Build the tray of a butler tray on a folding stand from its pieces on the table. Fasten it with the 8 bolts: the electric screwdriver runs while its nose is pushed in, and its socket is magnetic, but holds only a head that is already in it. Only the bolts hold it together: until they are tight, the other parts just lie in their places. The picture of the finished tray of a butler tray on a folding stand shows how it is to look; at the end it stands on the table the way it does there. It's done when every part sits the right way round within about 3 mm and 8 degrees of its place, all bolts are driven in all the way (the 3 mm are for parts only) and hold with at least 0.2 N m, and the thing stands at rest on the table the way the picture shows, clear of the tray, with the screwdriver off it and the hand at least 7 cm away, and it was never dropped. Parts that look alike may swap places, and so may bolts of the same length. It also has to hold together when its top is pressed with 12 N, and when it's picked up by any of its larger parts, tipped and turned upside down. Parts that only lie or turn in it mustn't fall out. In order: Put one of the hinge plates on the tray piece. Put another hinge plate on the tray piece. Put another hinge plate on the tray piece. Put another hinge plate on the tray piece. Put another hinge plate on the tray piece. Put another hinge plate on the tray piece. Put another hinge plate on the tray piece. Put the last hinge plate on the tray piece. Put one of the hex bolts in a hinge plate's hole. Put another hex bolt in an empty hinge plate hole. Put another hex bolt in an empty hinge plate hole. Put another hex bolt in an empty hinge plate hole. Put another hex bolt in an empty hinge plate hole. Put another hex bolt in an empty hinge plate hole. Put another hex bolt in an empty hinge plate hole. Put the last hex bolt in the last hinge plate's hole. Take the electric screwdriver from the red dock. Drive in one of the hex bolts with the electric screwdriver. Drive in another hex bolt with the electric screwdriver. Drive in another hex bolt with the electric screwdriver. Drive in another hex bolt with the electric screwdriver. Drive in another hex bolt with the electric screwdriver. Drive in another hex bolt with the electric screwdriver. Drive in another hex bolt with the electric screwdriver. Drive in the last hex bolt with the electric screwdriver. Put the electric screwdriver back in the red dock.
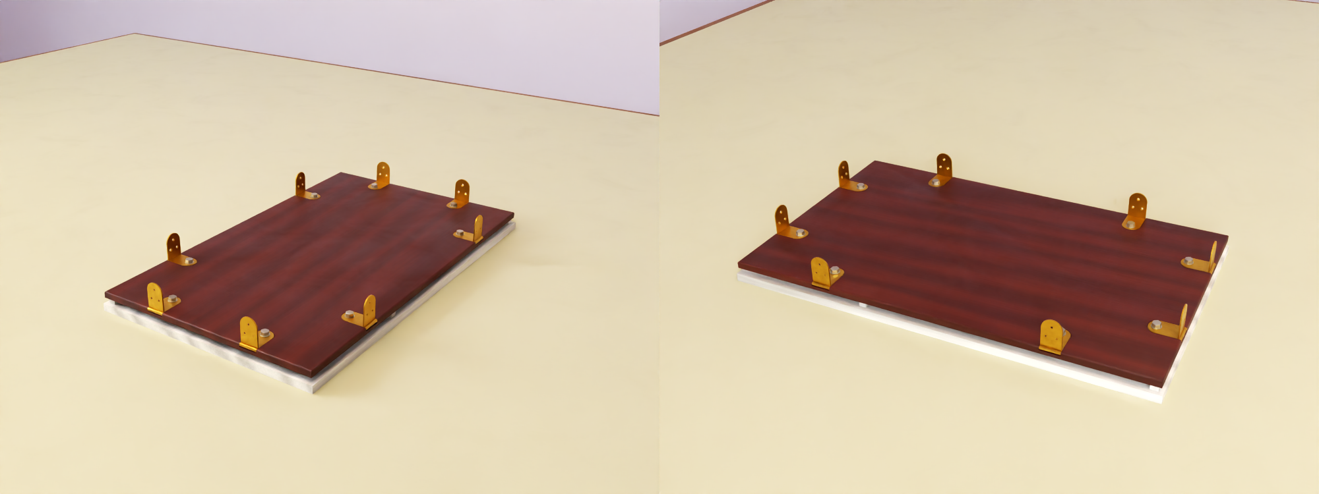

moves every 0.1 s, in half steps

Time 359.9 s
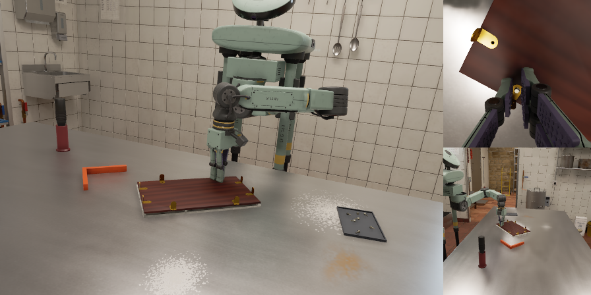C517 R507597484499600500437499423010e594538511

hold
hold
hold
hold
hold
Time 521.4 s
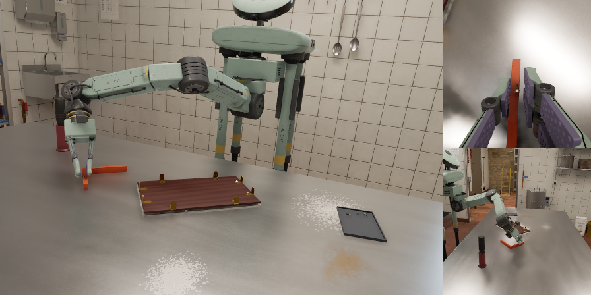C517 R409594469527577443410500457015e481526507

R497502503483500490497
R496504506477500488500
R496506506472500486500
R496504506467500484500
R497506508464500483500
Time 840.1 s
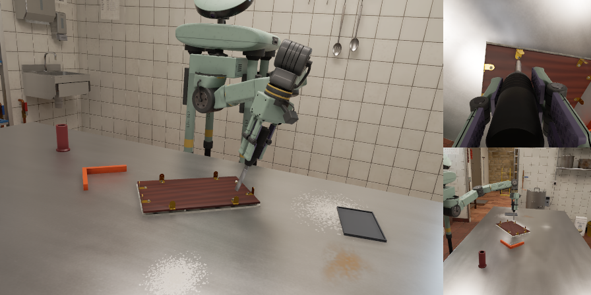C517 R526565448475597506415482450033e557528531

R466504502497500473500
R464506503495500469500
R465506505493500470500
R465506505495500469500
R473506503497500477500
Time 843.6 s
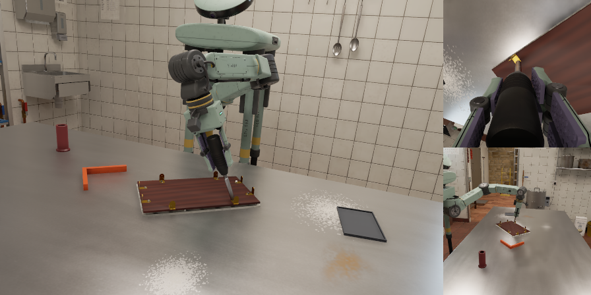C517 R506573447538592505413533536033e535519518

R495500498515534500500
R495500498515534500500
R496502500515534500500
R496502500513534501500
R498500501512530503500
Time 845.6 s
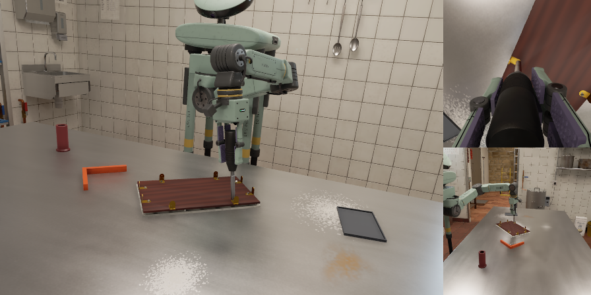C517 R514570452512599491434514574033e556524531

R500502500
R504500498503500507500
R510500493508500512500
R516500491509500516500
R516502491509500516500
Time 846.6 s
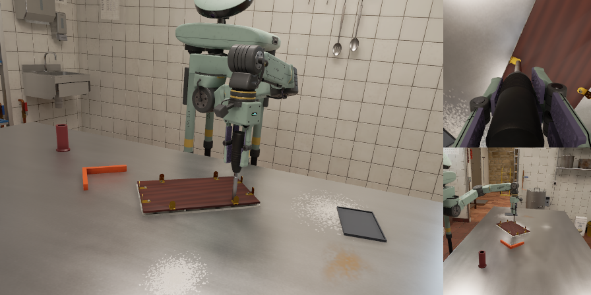C517 R517570450501600498433502574033e556527530

hold
hold
hold
hold
hold
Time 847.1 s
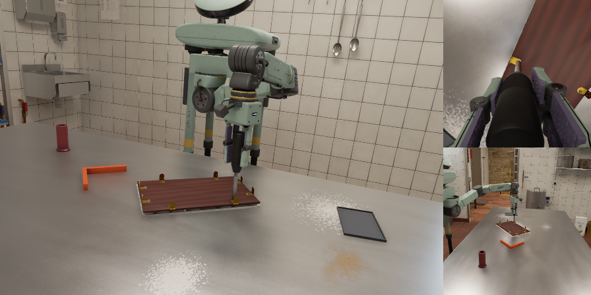C517 R517570450501600498433502574033e556527530

hold
hold
hold
hold
hold
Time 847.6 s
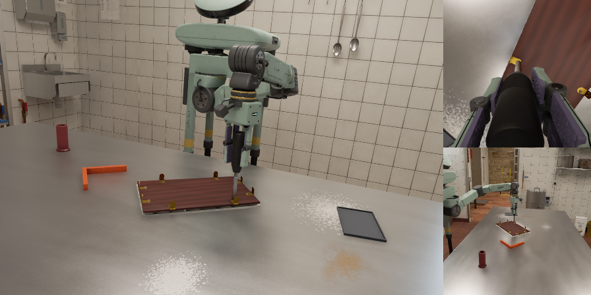C517 R517570450501600498433502574033e556527530

R500504500
R500506500
R500508500
R498510501
R498510501
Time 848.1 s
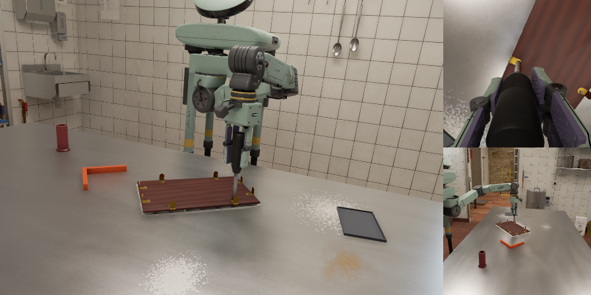C517 R517571450501600497433502574033e557528530

R498510501
R500510500
R500510500
R500512500
hold
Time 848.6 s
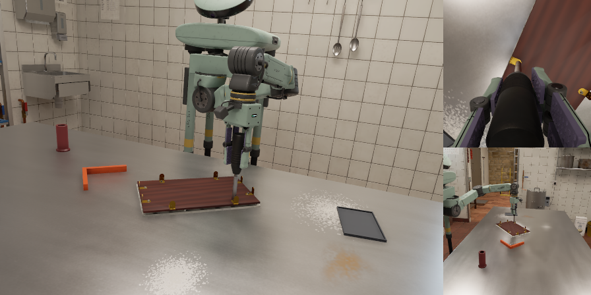C517 R517572450501600497433503574033e557528530

R500512500
hold
hold
R500514500
hold
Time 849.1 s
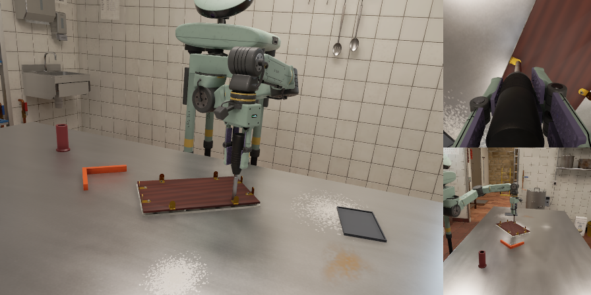C517 R517572450501600497433503574033e557528530

hold
hold
hold
hold
hold
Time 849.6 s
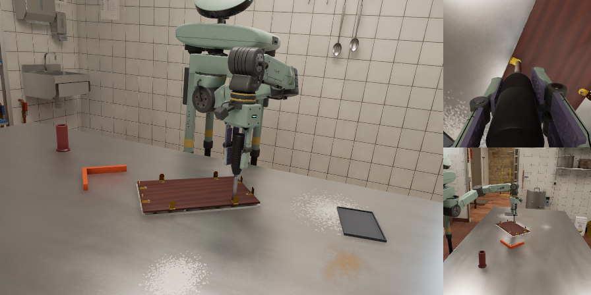C517 R517572450501600497433502574033e557528530

hold
hold
hold
hold
hold
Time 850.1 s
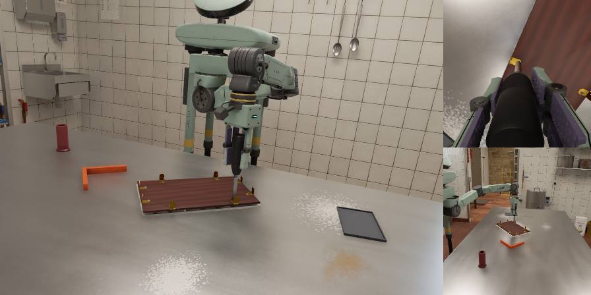C517 R517572450501600497433502574033e557528530

R500510500
hold
hold
hold
hold
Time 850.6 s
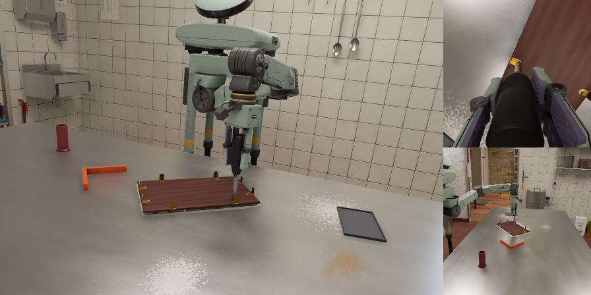C517 R517572450501600497433502574033e557528530

hold
hold
hold
hold
hold
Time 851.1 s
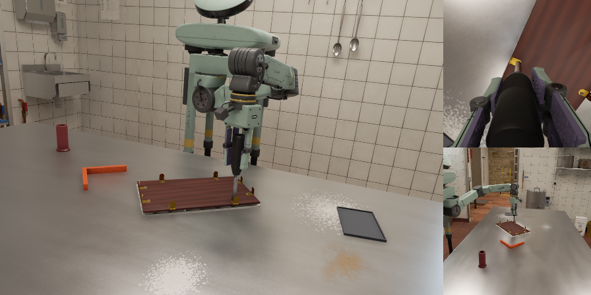C517 R517572450501600497432502574033e557528530

hold
hold
hold
hold
hold
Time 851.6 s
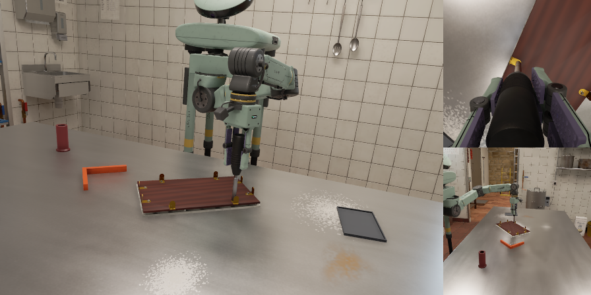C517 R517572450501600497433502574033e557528530

hold
hold
hold
R500508500
R500502500
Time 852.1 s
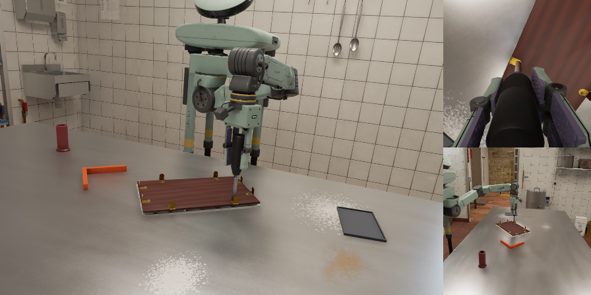C517 R517572450501600497433502574033e557528530

R500496500
R500496504496500502500
R503498512488500503500
R504500520481502506500
R505500526476500506500
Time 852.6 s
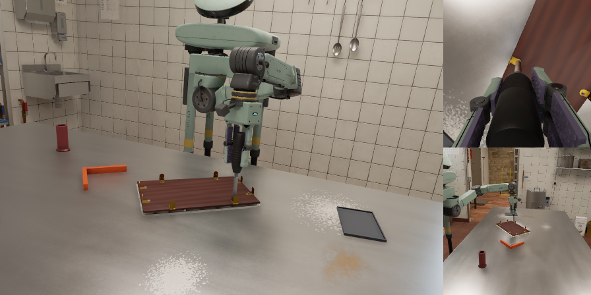C517 R518571452499599489433507574033e562528536

R506502528474500505500
R507504530473500508500
R507506530473500508500
R504508529473500508500
R505508526476500506500
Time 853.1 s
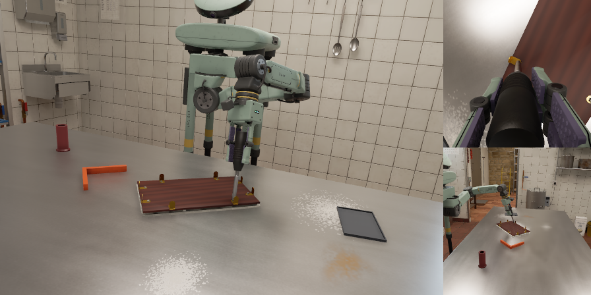C517 R519573460494593463432523570033e574534555

R505508526478500505500
R503500521485502505500
R501494513491502504500
R502494504
R501498502
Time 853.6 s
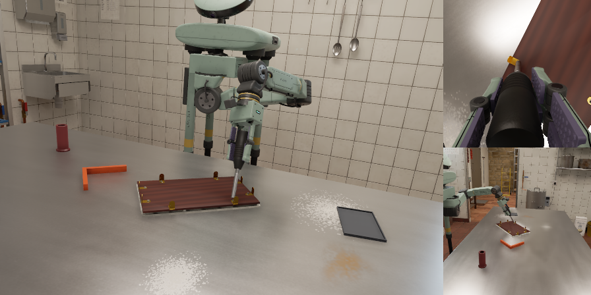C517 R520573464490587451432530567033e579539565

R501498502499500498500
hold
hold
hold
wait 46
R500496500500498500500
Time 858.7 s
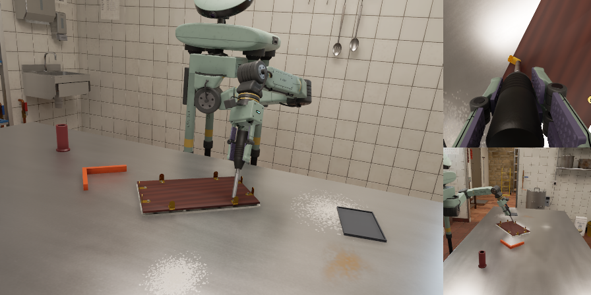C517 R520573464491587451432530566033e579539565

R500492500502488505500
R500486500506478513500
R501484502509470516500
R501482502509466516500
R503484503509466516500
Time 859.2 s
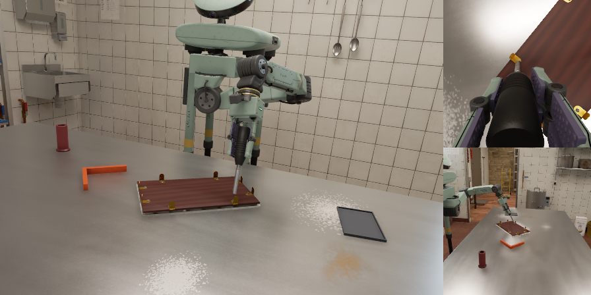C517 R520570464492589455415518550033e578536563

R504486505509466516500
R507488506509466516500
R507492510509464516500
R510494513509464516500
R512494512508464514500
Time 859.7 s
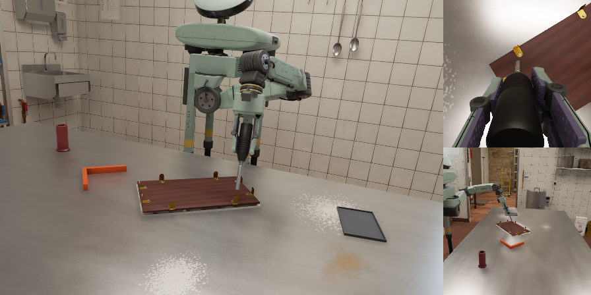C517 R522568466493591460402501521033e577532563

R514494511508466514500
R513496514510464513500
R513494514510464513500
R513494514509464511500
R512494512508464512500
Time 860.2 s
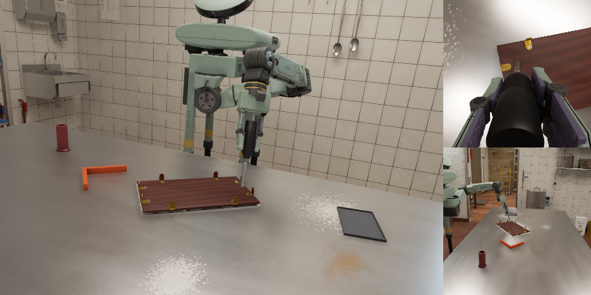C517 R526567470494594466401489487033e577529565

R510494513508464512500
R510494513509464511500
R512494512509464511500
R511494510507468510500
R510494509505474506500
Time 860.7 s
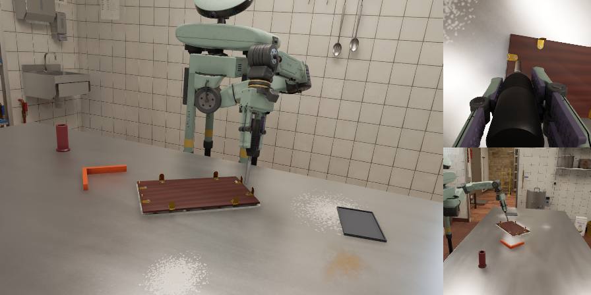C517 R528566473495595471412482457033e576526567

R505496506504484505500
R501498502
hold
hold
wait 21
R509498500
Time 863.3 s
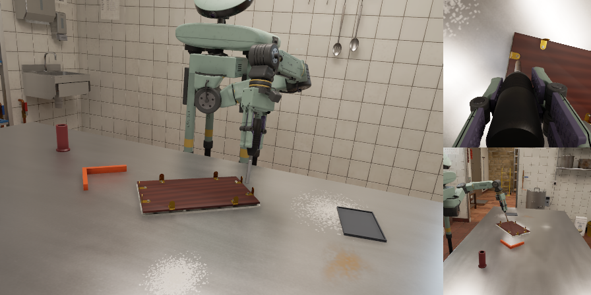C517 R529566473495596472414481453033e576525568

R527498497
R537502494
R528510494
R515520495
R505526498
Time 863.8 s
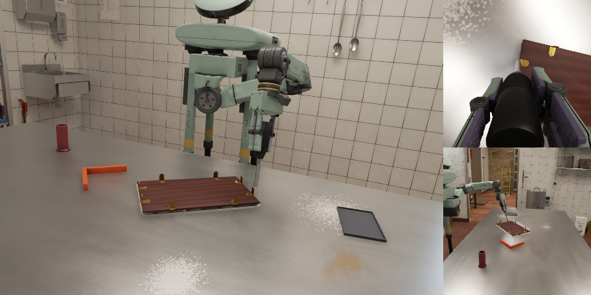C517 R535568472495596472414481453033e577527569

R502524499
R499514498
R497504497
hold
R496498500
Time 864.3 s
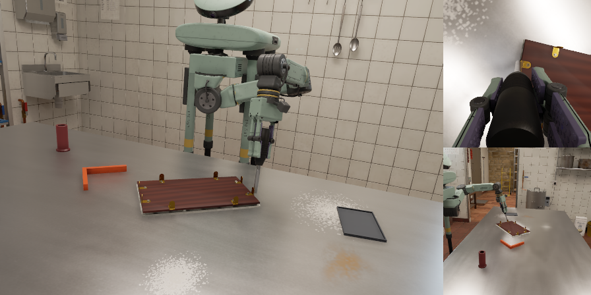C517 R535572471495596472414481453033e578529569

hold
hold
R498498501
R497498499
R497498499
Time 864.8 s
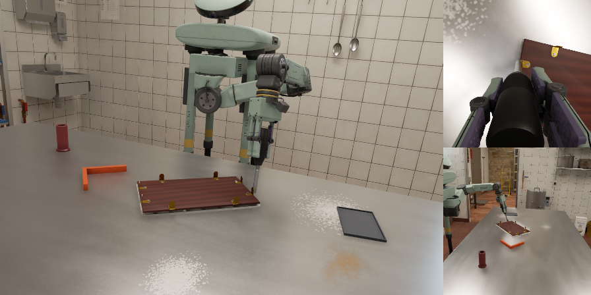C517 R534572471495596472414481453033e578529568

hold
R503498501
R503494503
R503488503
R503480501
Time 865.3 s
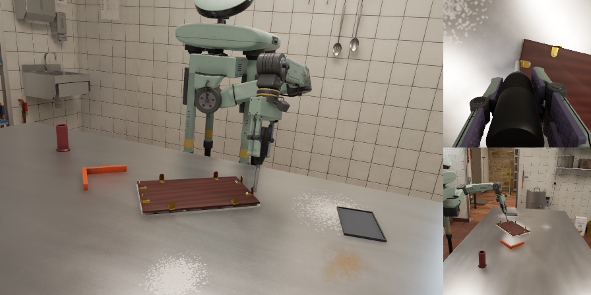C517 R535571471495596472414481453033e578529569

R504470500
R503470501
R501482502
hold
hold
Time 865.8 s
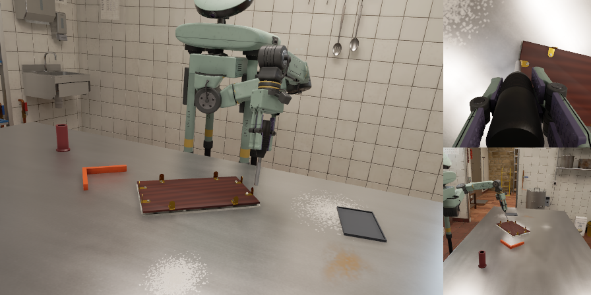C517 R535566472495596472414481453033e577527569

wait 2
R496498502
R485496505
R475494507
R470494507
R475496507
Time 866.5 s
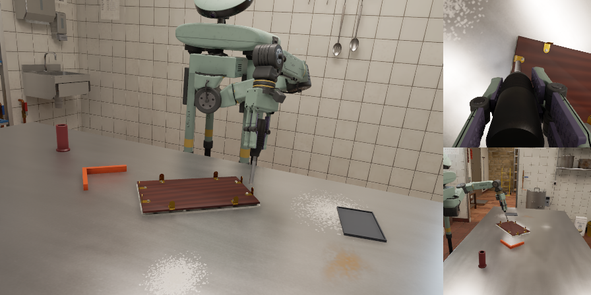C517 R531566473495596472414481453033e576525568

hold
R496498502
R500498500
hold
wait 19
R499498498
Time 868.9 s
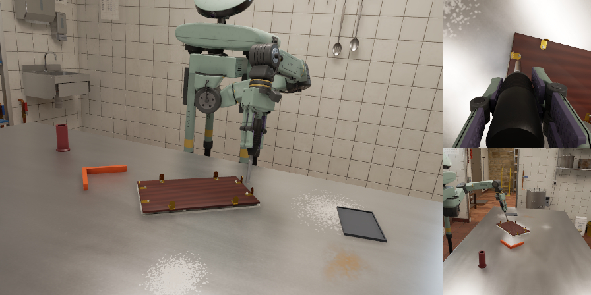C517 R529566473495596472414481453033e576525568

R499500487508500499500
R498504475518500496500
R496506467524500496500
R494506463525500493500
R495504460525500493500
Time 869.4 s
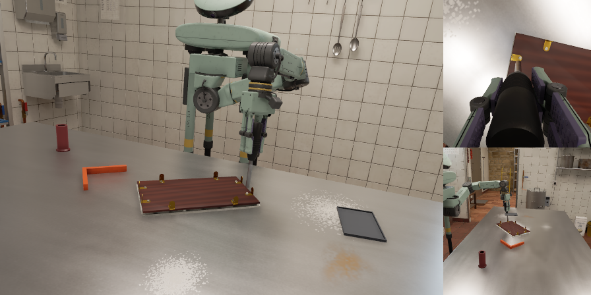C517 R528567466498599490413493450033e570522554

R495502459525500493500
R497502464524500494500
R495502474518500496500
R498504486510500498500
R498506495
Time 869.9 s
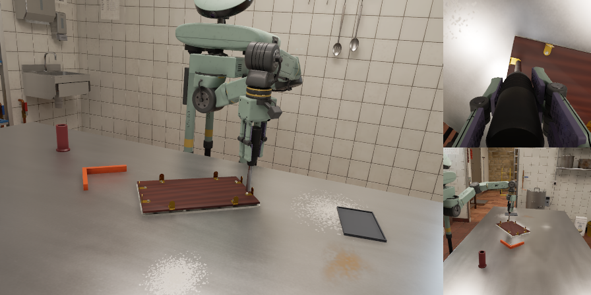C517 R527569459502600507413505450033e560521538

R499506498
R500502500
R501500502
R499500503
R498500501
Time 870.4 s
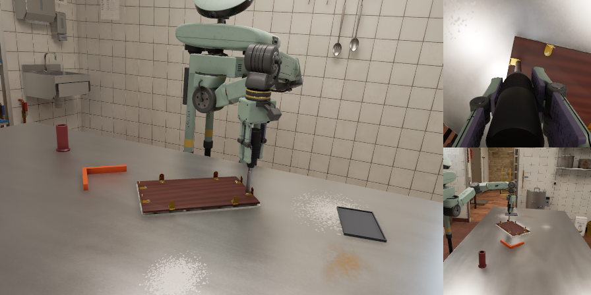C517 R527570459502600507413505450033e560522538

R500500500
hold
R502498499
R501498497
R499500498
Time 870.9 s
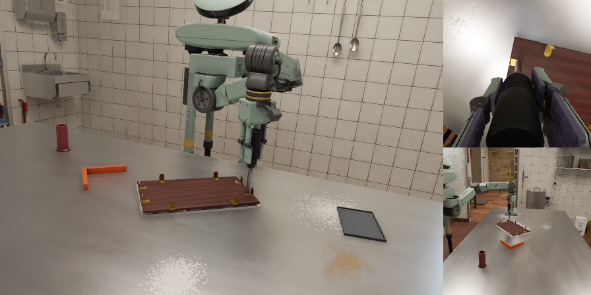C517 R527570458502600507413505450033e560522537

R499500498
R498500496502502499500
R500500491507510501500
R501502487512518501500
R502504484515524504500
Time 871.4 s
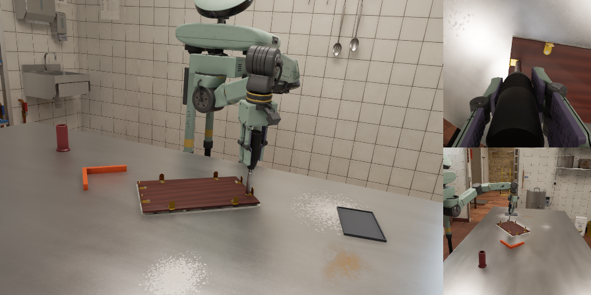C517 R527570456501599514409507459033e557523533

R501506482516528506500
R501506482516530506500
R500506485514534507500
R499506487512536508500
R500506489511536510500e472500477
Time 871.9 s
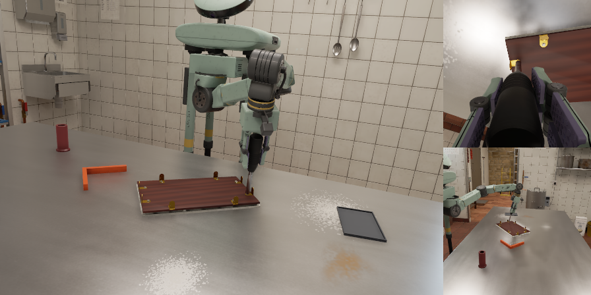C517 R527571452501596527401504488033e548527523

R499506492508536512500
R501504493506536513500
R499502494506536513500
R500502491506536513500e481502487
R499502494504536514500e480494489
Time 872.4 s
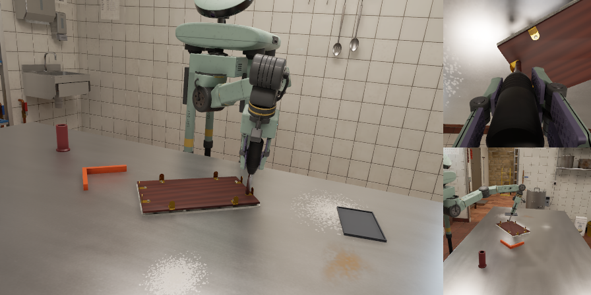C517 R528572450500594534403492522033e543528518

R499502494504534514500e481492491
R499502494504534514500e483492490
R499502494504536514500e483492492
R500502496502536514500e482492493
R500502496503534516500e482492493
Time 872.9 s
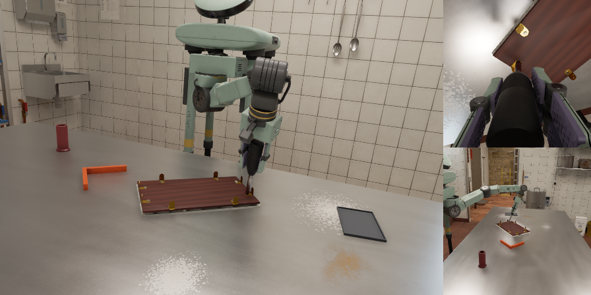C517 R528573449499593537417479551033e537526516

R500502496502532514500
R499502498501532513500e492494497
R499500503499526512500
R500498504497518508500
R500496509493510503500
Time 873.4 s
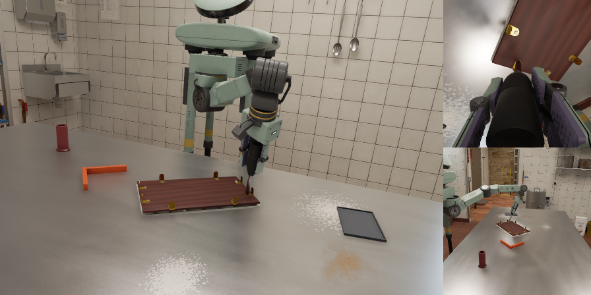C517 R527573449500593537433472569033e536524516

R501494513488504503500
R501494517483500501500
R501492522478498499500
R496492521479500496500
R493492518480500494500e536476545
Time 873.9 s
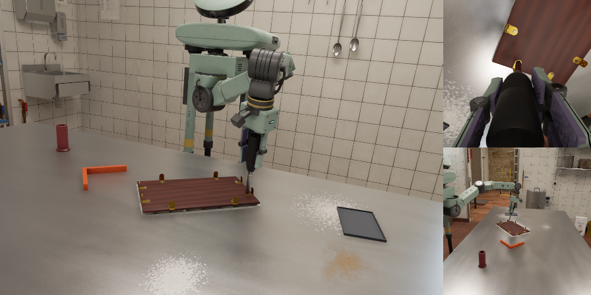C517 R527571454501598520434486573033e548517528

R490492517483500492500e532488538
R489494516483500492500e533498534
R490496513487500495500e526506524
R494496507492500497500
R496498502496500500500
